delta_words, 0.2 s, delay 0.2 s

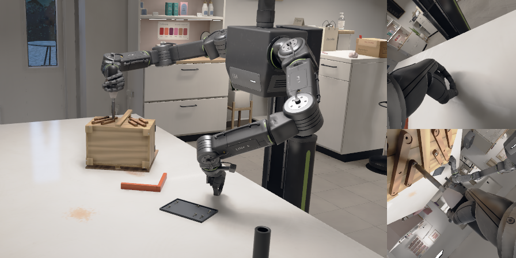R -295 333 1745, -41 18 -90, 91 19 -37, 0, tips 13 40 101, 14 47 104, 5 28 97, -11 39 103, -24 39 91. L 103 613 1487, 0 100 0, -32 0 -95, 0, tips 16 -34 90, 16 -45 91, 6 -37 53, -8 -36 47, -18 -35 43. Base. Camera 622, 1 26 97, 100 -4 0

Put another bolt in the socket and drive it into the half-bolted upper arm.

R right 1 up 1 tipaway 0t502516493i503485494m500498499l501499500 L right 2 down 6 away 2 cw 3 open 1t500496498i501505496m500500500r500500500l500500500 B500500500
